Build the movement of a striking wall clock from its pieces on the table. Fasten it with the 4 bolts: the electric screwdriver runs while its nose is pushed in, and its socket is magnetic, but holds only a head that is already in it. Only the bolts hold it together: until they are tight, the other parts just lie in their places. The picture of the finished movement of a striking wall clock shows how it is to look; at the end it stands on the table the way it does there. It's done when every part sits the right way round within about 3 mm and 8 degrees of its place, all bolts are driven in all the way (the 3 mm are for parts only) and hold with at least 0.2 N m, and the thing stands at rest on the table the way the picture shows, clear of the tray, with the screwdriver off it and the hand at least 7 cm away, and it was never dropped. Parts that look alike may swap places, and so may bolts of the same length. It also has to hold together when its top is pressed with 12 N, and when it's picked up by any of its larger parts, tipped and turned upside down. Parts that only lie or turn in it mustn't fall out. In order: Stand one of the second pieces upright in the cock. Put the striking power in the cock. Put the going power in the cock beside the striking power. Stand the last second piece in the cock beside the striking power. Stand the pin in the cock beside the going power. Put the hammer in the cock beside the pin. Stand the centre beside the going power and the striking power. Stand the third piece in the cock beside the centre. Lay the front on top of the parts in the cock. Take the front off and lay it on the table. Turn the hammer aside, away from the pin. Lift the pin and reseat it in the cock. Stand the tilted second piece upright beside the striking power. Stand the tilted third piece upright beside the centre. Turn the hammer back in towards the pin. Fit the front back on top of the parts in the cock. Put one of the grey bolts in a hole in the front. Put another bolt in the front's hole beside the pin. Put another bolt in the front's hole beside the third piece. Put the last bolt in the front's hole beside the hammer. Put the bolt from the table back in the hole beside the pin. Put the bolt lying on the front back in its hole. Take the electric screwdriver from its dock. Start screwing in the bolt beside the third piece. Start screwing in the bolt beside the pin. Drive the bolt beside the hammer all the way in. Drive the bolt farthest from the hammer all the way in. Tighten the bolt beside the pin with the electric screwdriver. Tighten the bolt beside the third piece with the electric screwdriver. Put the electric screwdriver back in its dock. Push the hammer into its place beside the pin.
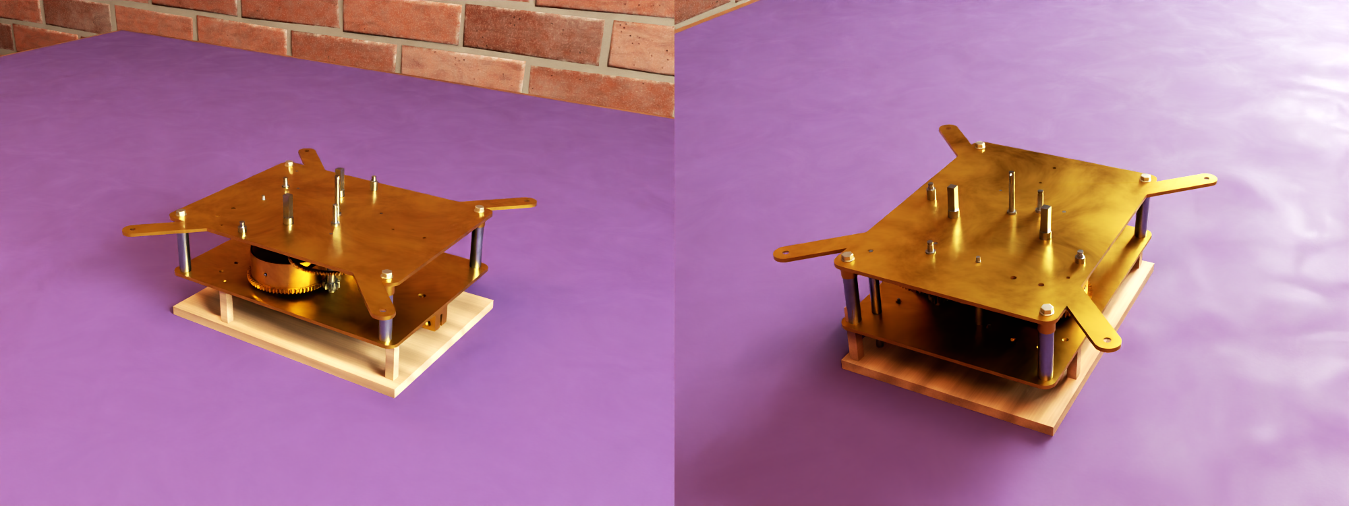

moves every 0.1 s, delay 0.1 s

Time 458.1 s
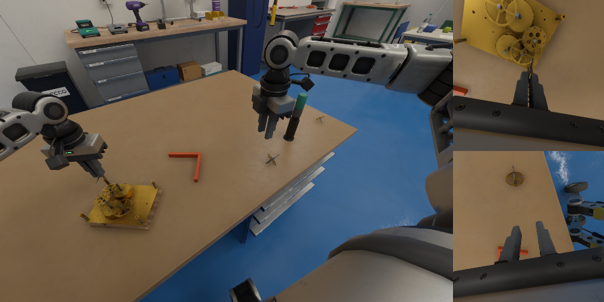C545 R528579346500600500541500409026e593526314 L407599324500600501401500484004e393547253 E475545

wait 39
L501502500
L501505499
L501507499501500499500
L500508499
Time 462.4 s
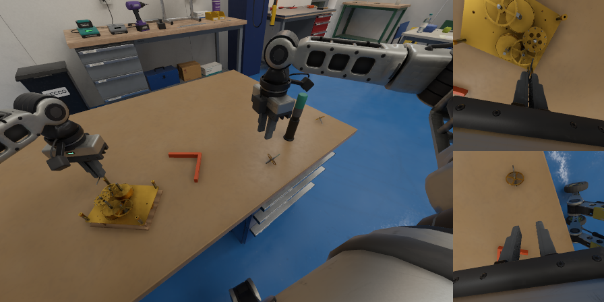C545 R528579345500600500541500409026e593526314 L408600323500600501401500484004e393547253 E475545

L500506500
hold
hold
hold
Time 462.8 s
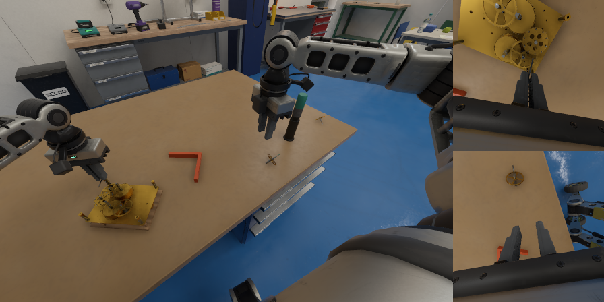C545 R528579345500600500541500409026e593526314 L408603323501600501401501484004e393548252 E475545

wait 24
L500501499
L499503499
L499504499
L499503500
L500502500
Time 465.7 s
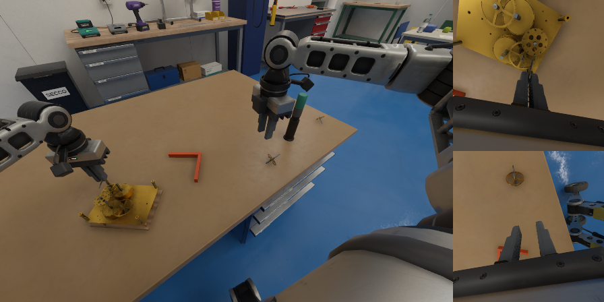C545 R528579345500600500541500409026e593526314 L407604323501600501401501484004e393549251 E475545

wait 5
L500500500
L500499500
L501498501
hold
hold
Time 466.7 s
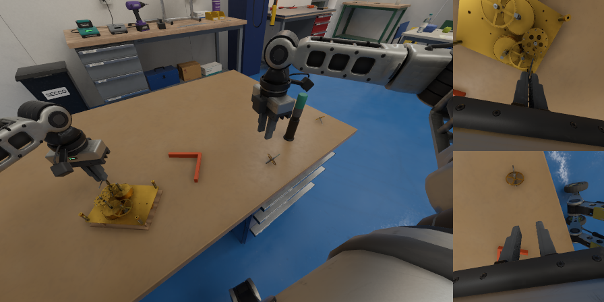C545 R528579345500600500541500409026e593526314 L408603323501600501401501484004e393549252 E475545

L500501500
L500502500
L500503500
hold
L500502500
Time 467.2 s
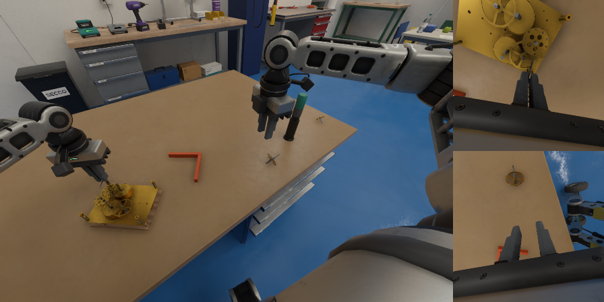C545 R528579346500600500541500409026e593526314 L408604323500600502401501484004e393549252 E475545

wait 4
L500501500
L499499500
L499498500
L499498500
L499499500
L499500500
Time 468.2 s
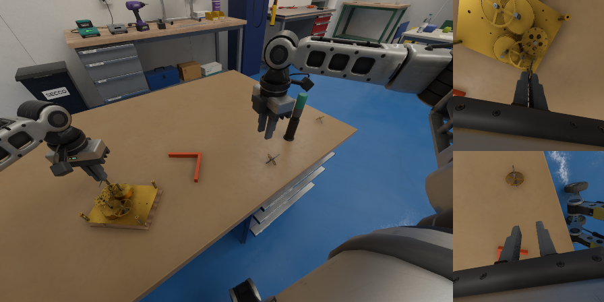C545 R528579345500600500541500409026e593526314 L407603323501600501401501484004e393549252 E475545

L499502500
L500503500
hold
hold
hold
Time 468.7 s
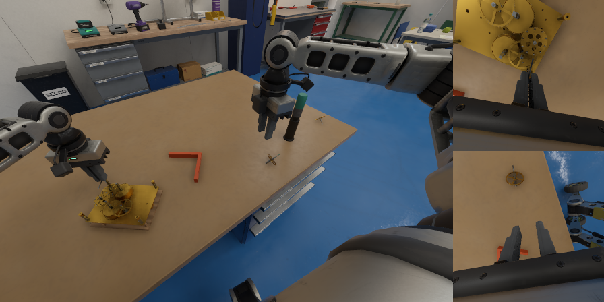C545 R528579346500600500541500409026e593526314 L407604323500600502401500484004e393549252 E475545

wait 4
L501499500
L501498500
hold
L500499500
L500501500
